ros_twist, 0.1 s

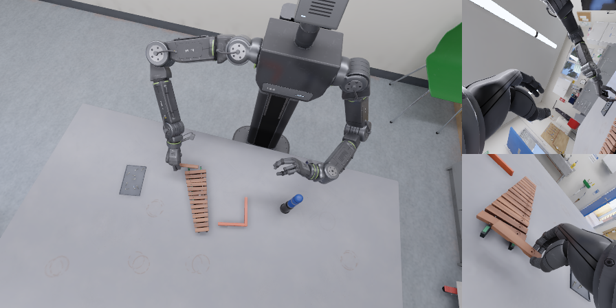R 420 -395 52, -1 0 -100, 99 15 -1, 12, tips 13 28 104, 19 52 105, 5 52 105, -8 36 47, -18 36 43. L 409 36 261, 42 -84 -35, 23 47 -85, 32, tips 12 -17 105, 20 -61 106, 5 -62 106, -8 -34 56, -18 -33 50. Base. Camera 773 -106 1137, -40 -5 -92, -24 97 5

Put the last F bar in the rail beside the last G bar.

right_twist: {linear: {x: -0.001, y: 0.011, z: 0.008}, angular: {x: 0.00, y: 0.00, z: 0.00}}
right_gripper: {position: 0.000}
right_thumb: {thumb_x: 0.000, thumb_y: 0.000, thumb_z: 0.000}
right_index: {index_x: 0.000, index_y: 0.000, index_z: 0.000}
right_middle: {middle_x: 0.000, middle_y: 0.000, middle_z: 0.000}
right_ring: {ring_x: 0.000, ring_y: 0.000, ring_z: 0.000}
right_little: {little_x: 0.000, little_y: 0.000, little_z: 0.000}
left_twist: {linear: {x: -0.003, y: 0.016, z: 0.001}, angular: {x: 0.00, y: 0.00, z: 0.00}}
left_gripper: {position: 0.032}
left_thumb: {thumb_x: 0.000, thumb_y: 0.000, thumb_z: 0.000}
left_index: {index_x: 0.000, index_y: 0.000, index_z: 0.000}
left_middle: {middle_x: 0.000, middle_y: 0.000, middle_z: 0.000}
left_ring: {ring_x: 0.000, ring_y: 0.000, ring_z: 0.000}
left_little: {little_x: 0.000, little_y: 0.000, little_z: 0.000}
cmd_vel: {linear: {x: -0.034, y: 0.063}, angular: {z: 0.00}}
